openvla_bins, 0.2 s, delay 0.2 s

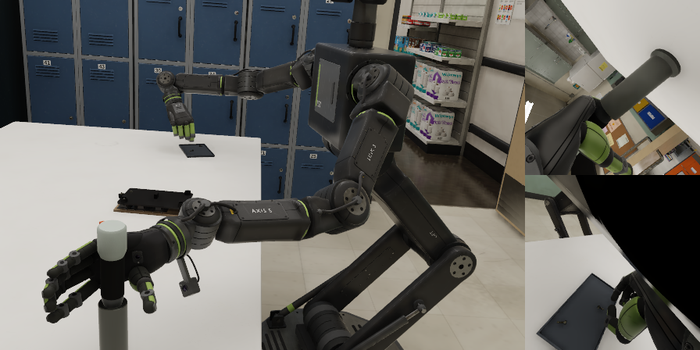R -255 -114 1779, 9 92 38, 45 31 -84, 0, tips 17 36 106, 19 58 108, 6 44 74, -10 40 66, -21 39 60. L -200 165 637, 4 36 -93, 100 -5 2, 96, tips 15 13 123, 21 -105 124, 4 -106 125, -13 -107 122, -28 -105 102. Base. Camera 507, 7 -95 -31

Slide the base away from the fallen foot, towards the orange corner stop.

128 128 128 128 128 128 0 128 128 128 128 128 128 128 128 128 128 128 128 128 128 128 127 121 147 128 128 128 255 128 128 128 128 128 128 128 128 128 128 128 128 128 128 128 128 128 128
